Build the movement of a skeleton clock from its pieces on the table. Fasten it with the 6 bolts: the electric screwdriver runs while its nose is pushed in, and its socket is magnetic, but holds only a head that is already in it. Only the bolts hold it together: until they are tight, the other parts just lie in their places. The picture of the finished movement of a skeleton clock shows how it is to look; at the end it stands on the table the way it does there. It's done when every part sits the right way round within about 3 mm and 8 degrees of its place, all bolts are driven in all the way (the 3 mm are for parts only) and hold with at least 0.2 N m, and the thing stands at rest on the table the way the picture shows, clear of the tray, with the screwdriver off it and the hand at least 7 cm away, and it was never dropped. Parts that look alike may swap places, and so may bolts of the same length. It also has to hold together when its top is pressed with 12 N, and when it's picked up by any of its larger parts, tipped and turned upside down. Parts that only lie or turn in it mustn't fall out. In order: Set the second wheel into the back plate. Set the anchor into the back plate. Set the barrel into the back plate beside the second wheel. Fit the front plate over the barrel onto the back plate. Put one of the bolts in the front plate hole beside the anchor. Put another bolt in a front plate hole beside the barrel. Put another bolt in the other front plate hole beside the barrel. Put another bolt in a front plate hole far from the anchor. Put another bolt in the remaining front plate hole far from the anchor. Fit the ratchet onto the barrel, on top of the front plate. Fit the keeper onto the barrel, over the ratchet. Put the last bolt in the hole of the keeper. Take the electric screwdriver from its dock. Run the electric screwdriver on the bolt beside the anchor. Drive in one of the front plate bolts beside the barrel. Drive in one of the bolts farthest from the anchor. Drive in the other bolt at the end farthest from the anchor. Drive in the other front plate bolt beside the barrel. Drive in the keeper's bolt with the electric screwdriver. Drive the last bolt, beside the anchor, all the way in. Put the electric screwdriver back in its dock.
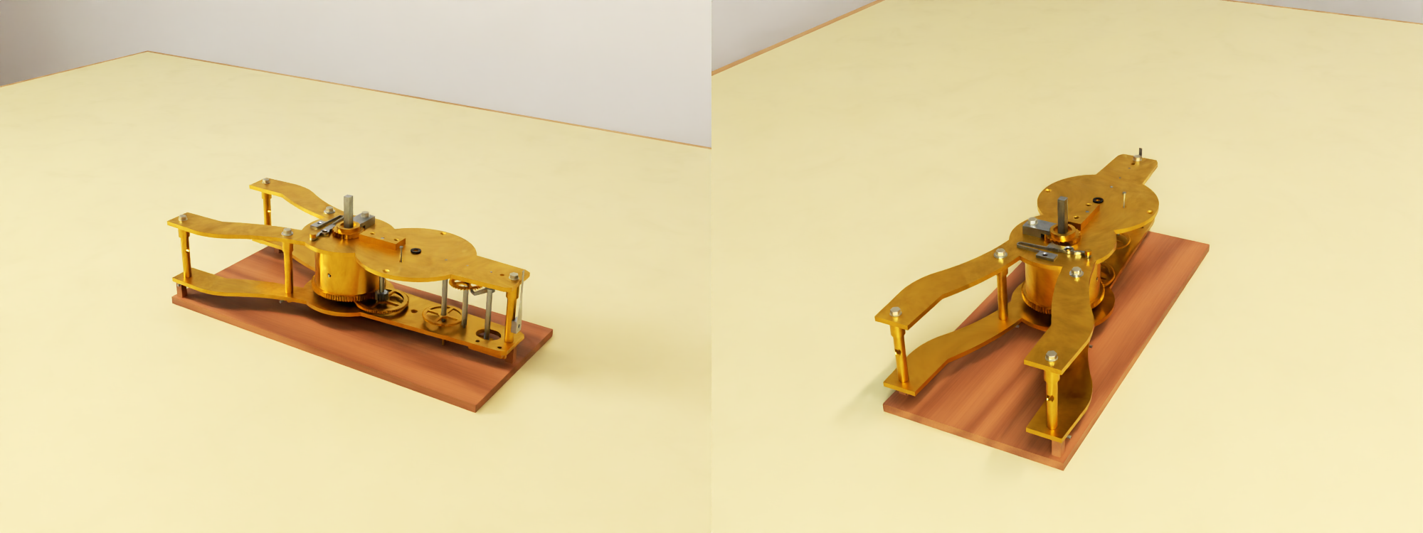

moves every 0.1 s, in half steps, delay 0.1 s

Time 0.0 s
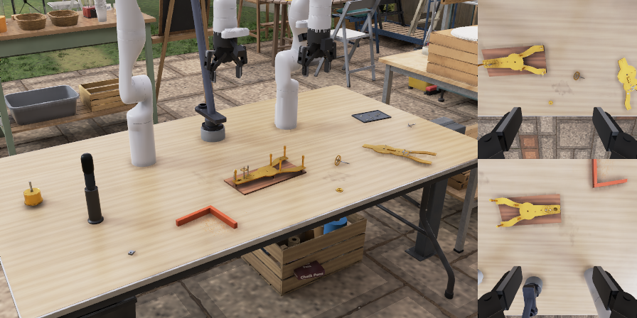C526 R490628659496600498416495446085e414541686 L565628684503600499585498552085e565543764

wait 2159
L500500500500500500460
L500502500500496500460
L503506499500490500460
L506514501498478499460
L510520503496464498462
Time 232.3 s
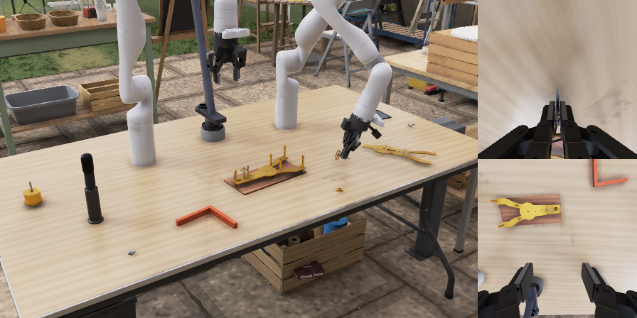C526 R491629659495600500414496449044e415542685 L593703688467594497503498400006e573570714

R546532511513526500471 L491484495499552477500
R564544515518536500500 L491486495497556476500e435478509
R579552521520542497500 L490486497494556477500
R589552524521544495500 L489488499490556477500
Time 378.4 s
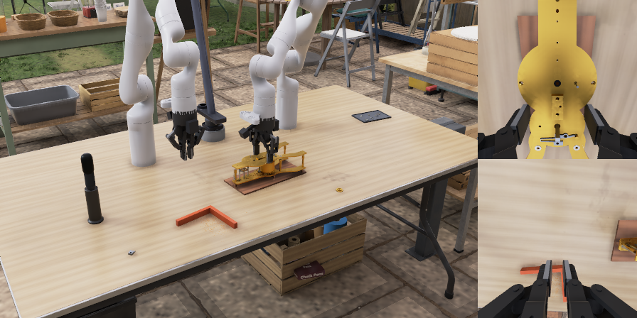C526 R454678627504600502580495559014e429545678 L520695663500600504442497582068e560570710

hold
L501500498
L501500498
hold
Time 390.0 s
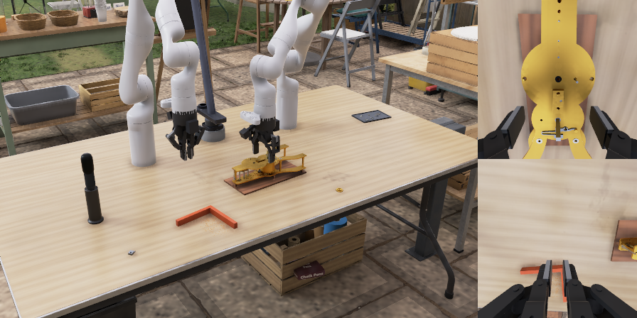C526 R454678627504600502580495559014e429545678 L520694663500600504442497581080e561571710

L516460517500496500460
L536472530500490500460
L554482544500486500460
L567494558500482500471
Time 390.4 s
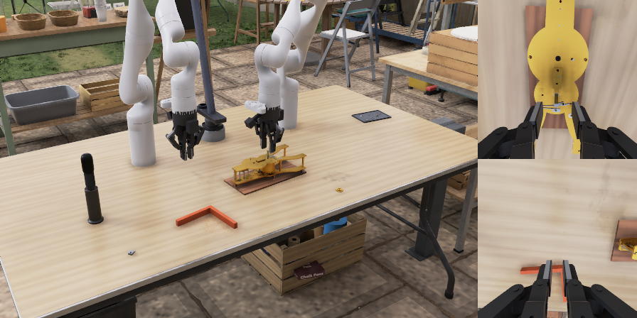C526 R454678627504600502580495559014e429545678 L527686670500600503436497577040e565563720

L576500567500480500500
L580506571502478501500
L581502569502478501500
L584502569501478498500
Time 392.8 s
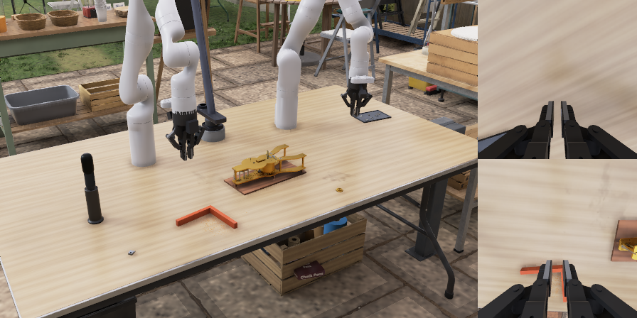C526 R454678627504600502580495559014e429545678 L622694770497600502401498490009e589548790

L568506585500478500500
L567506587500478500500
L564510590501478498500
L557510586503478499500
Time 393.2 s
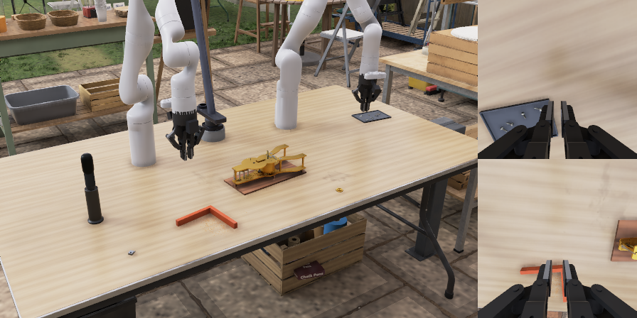C526 R454678627504600502580495559014e429545678 L635696788497600501404498474009e595552799

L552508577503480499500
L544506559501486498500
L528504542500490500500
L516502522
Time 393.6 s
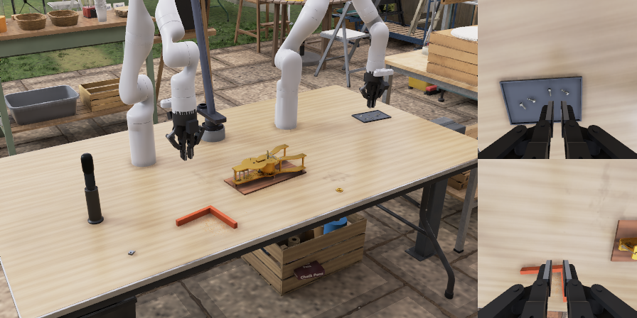C526 R454678627504600502580495559014e429545678 L644697802497600501407498463009e599556806

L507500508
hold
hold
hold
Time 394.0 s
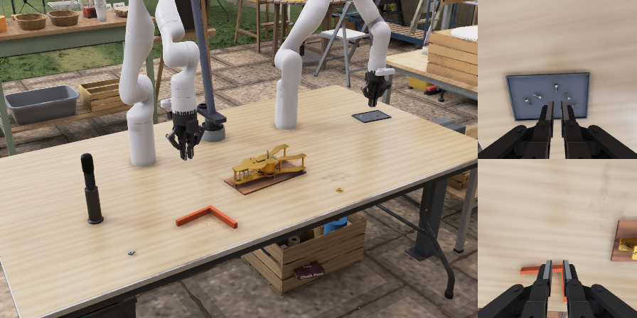C526 R454678627504600502580495559014e429545678 L645697803497600502407498462009e600556806

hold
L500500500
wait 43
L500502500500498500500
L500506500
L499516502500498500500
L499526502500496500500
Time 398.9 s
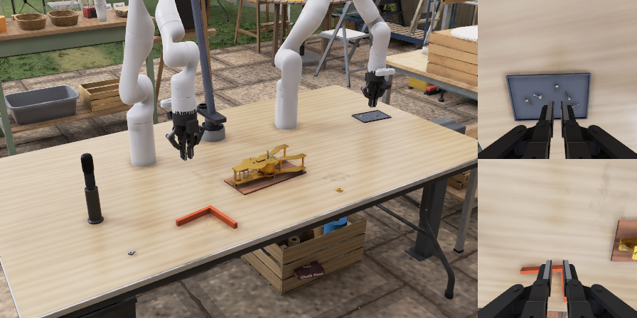C526 R454678627504600502580495559014e429545678 L645698803497600502408498461009e601557806

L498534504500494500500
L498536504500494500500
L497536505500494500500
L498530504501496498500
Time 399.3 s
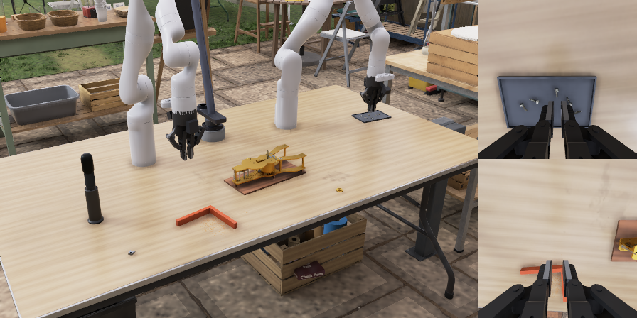C526 R454678627504600502580495559014e429545678 L645704803496600501409497458009e605560807

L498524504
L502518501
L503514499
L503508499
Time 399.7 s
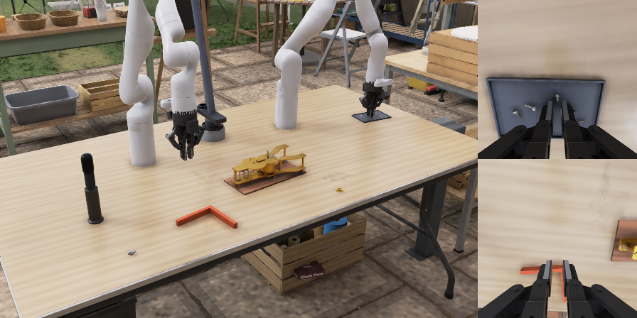C526 R454678627504600502580495559014e429545678 L645710804497600502410498456009e610563807

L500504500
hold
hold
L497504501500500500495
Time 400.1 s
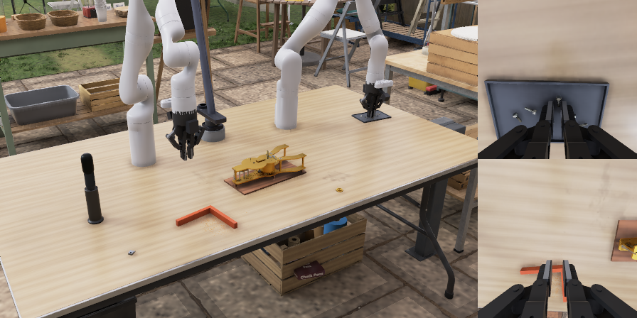C526 R454678627504600502580495559014e429545678 L645711804497600502410498456009e610563807

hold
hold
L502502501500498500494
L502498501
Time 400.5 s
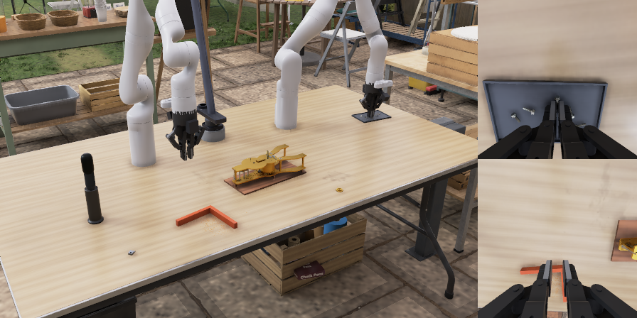C526 R454678627504600502580495559014e429545678 L645711804497600502410498457002e610563807

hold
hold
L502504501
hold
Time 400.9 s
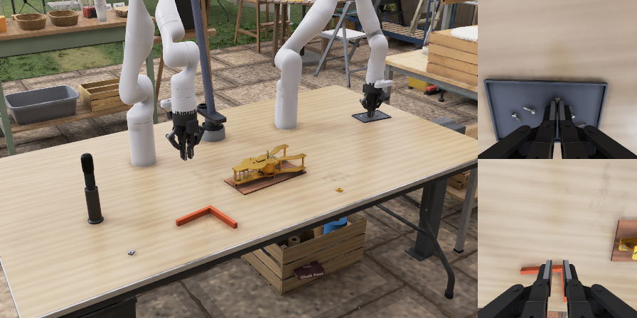C526 R454678627504600502580495559014e429545678 L645711804497600502410498456002e610563807

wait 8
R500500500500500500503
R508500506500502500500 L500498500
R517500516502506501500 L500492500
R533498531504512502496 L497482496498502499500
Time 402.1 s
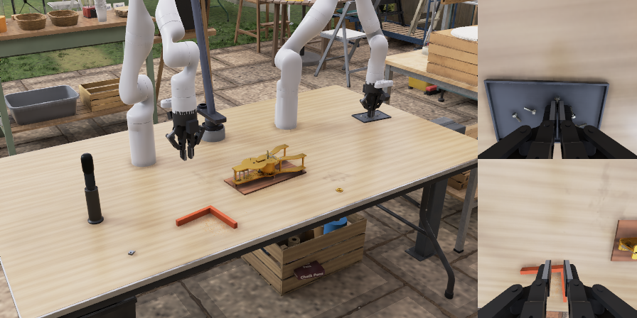C526 R455678628504600502581495558017e430545678 L645711804497600502410498456002e610563807

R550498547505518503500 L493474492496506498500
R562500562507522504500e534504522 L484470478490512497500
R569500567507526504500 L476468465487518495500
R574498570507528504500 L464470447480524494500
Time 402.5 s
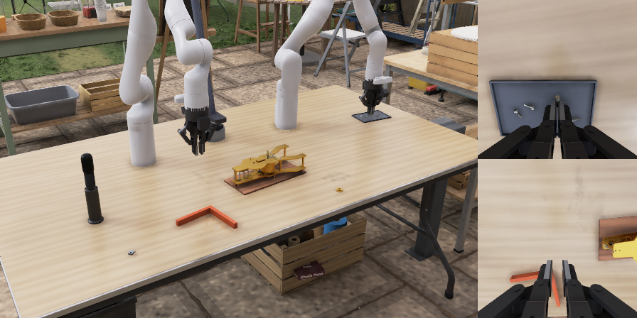C526 R467677639503600506589495546013e436545682 L643705801499600497408498462002e602558810

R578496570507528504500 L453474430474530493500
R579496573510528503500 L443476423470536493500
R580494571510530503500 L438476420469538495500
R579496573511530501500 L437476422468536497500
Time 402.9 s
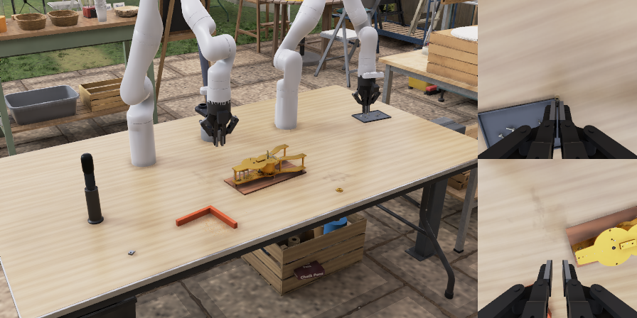C526 R484676655502599511597495525013e443547686 L633700787501598480401498485002e591557821

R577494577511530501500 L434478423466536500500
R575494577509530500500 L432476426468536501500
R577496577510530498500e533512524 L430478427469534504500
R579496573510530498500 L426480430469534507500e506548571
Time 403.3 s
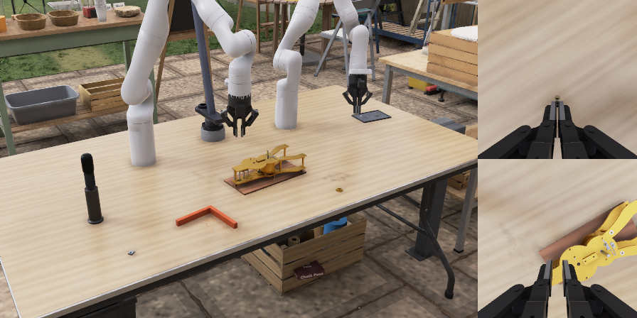C526 R501675672504599516600495503013e450549690 L619695771494592460401498512002e586562835

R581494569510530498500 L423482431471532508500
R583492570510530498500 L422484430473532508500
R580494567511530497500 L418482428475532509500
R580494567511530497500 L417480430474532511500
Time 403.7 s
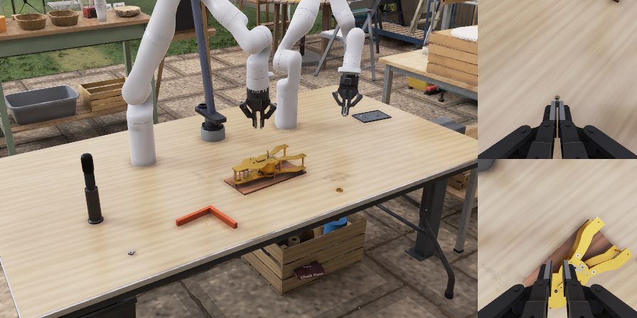C526 R517673685508597521598496482013e456552693 L606692758480583448405498532002e590569843

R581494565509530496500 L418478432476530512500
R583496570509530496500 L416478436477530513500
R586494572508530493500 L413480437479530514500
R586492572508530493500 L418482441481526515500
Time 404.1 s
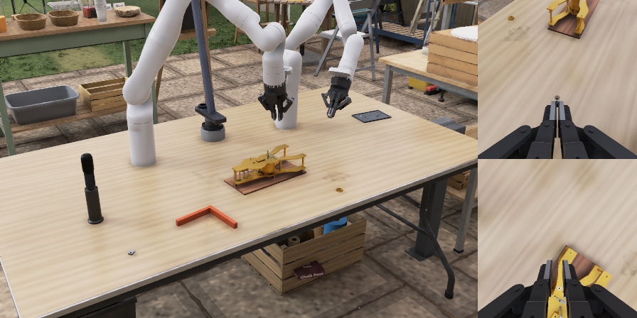C526 R538672702517595525591495458013e464556700 L586687742459569441417498556002e607584846

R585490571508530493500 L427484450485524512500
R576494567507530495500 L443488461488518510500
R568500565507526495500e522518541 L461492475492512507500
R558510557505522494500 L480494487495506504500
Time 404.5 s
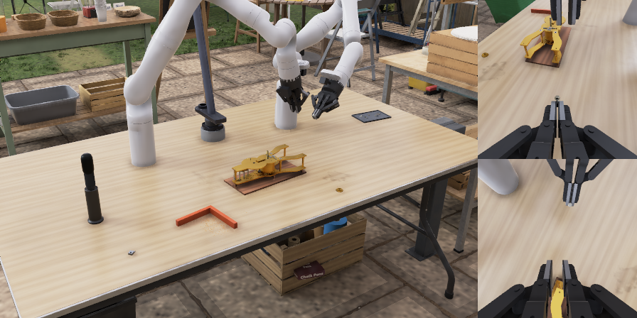C526 R555670717525593526579495439013e469560708 L572685732444559442427498569002e620593841

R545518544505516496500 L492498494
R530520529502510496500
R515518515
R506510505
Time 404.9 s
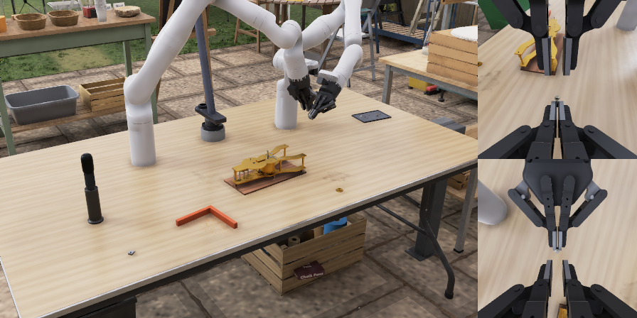C526 R564674725530592525572495431013e473564712 L570684730442558443429498570002e621594840

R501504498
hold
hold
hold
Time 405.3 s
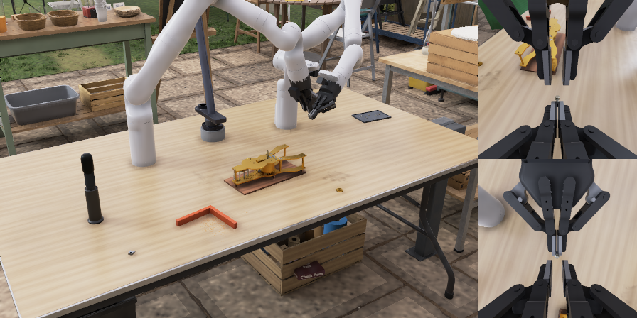C526 R565675725531592525572495431013e473564712 L571684731442558442428498570002e621594841

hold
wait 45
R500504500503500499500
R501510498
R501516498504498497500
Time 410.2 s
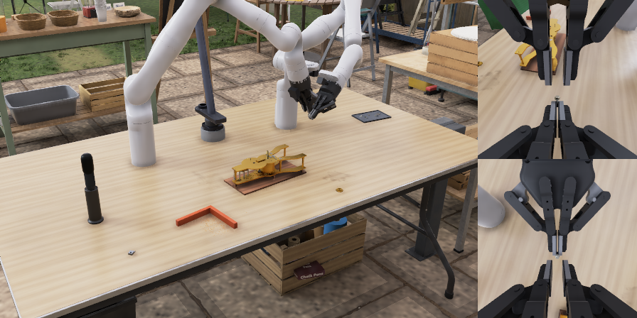C526 R565675725531591526572495431013e473564712 L571685731442558442428498570002e621594840

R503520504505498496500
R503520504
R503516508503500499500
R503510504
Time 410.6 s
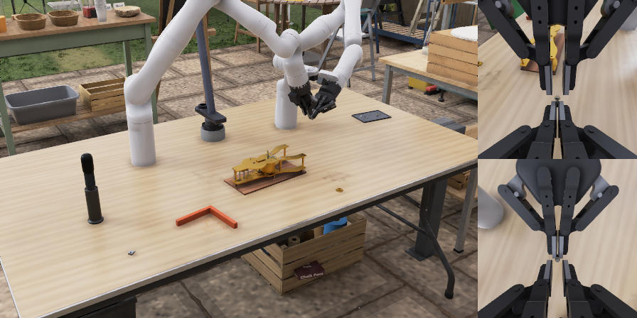C526 R565679726532590528573495432013e474565710 L571685731442558442428498570002e621594840

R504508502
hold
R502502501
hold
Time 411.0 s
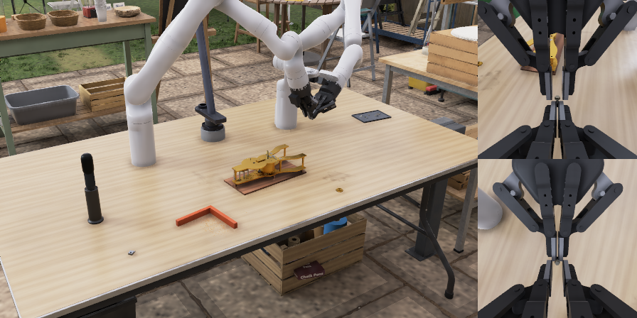C526 R566680727532590529573496432013e476566710 L571685731442558442428498570002e621594840

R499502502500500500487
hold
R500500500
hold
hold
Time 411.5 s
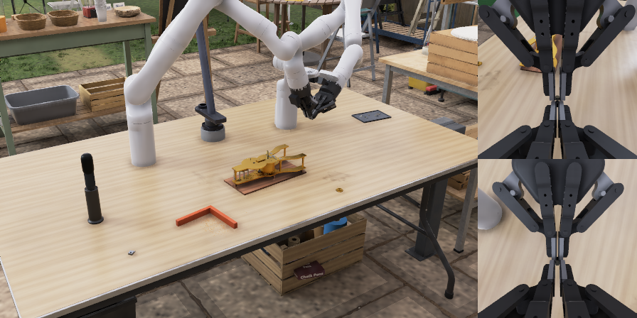C526 R566681727532590529573496432005e476566710 L571685731442558443429498570002e621594840

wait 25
L500500500500500500514
L500500500500500500504
hold
hold
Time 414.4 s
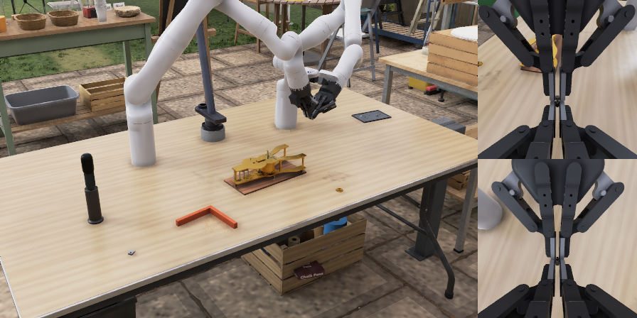C526 R566681727532590529573496432005e476566710 L571684731442558442428498570016e621594841

hold
hold
R498498499 L502498501
R496496498 L504494505
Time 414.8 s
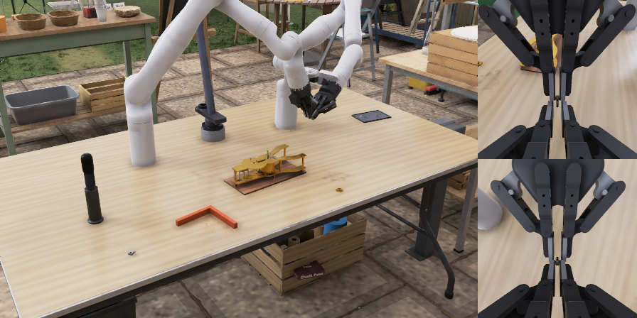C526 R566681727532590529573496432005e475566710 L571684731442558443429498570010e621594841

R494490495500498500500 L511492510
R489486487499492502500 L520490522501498498500
R480484478497484501500 L530490534505496496500
R469488468496470503500 L543494547508492493500
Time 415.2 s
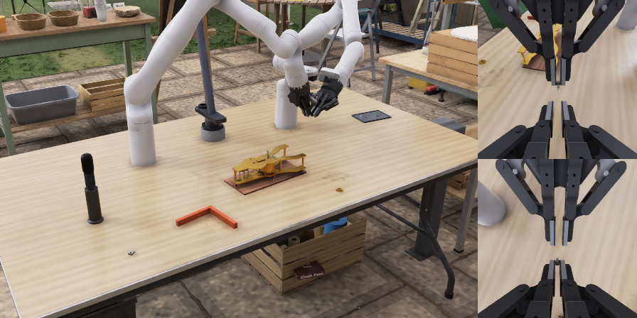C526 R564678725531590530575496435005e474565709 L574682734443559442428498569010e617592844

R460494459495458504500 L555502558512488490500
R453498451493448505500 L563512565516484486500
R449502451491440504500 L568516569521480486500
R448506448491438504500 L570516573524480485500
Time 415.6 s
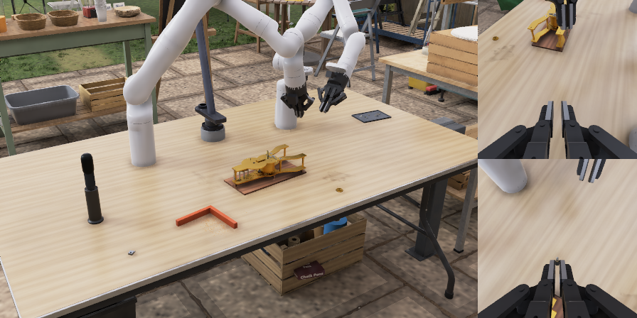C526 R554677716519592533593495463005e474564701 L586683747455569443421498561010e601583850

R452508445491440504500 L572516574524480485500
R453508444492440503500 L571520576524480485500
R452508445490438502500 L572522578525478486500
R453508444489438499500 L569518579524478488500
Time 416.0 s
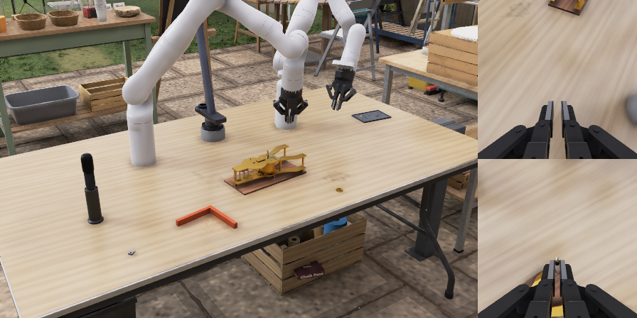C526 R540679703501595531599495513005e477566693 L602687765473583451411498546010e583569847

R452506445489440499500 L570514577526480489500
R452504445490440497500 L571516576528480490500
R454504446491440495500 L571518571528480490500
R452504450491440495500 L569518570525480491500
